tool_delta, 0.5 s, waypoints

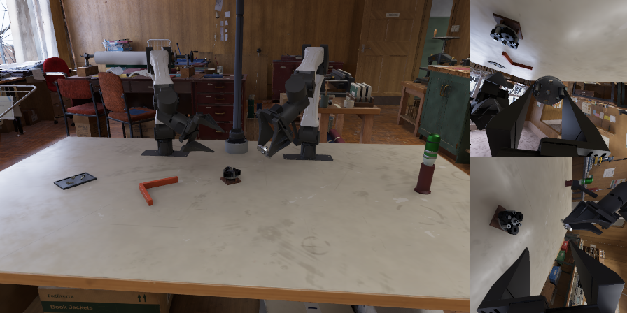R -62 325 1032, 84 44 -31, 46 -89 -1, 75. L 95 335 964, -71 60 -37, 51 6 -86, 56. Camera 476, 0 35 94, 100 0 0

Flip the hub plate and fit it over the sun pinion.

R495523470458502450500 L468447503517461547490
